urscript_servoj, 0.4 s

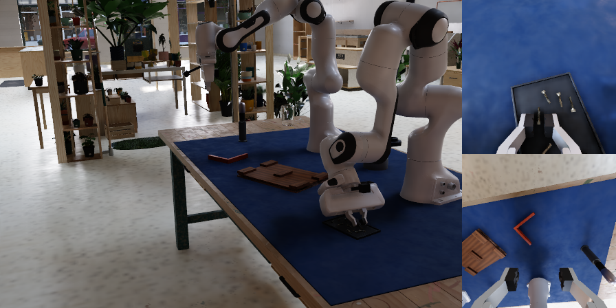R joints 0 -1 -10 120 0 61 0, 591 -454 330, 0 0 -100, -17 -99 0, 50. L joints -43 25 30 150 -100 54 -13, 405 508 22, 2 70 -72, 100 -3 0, 12. Camera 1180 1678 610, -30 -92 -26, -95 32 -3
servoj([-0.0002, -0.0220, -0.1734, 2.1012, -0.0012, 1.0651, -0.0048]) # right
rq_move(95) # right
servoj([-0.7500, 0.4335, 0.5204, 2.6257, -1.7411, 0.9427, -0.2296]) # left
rq_move(215) # left

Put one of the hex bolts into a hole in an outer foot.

servoj([-0.7464, 0.4473, 0.5157, 2.6201, -1.7505, 0.9476, -0.2214]) # left
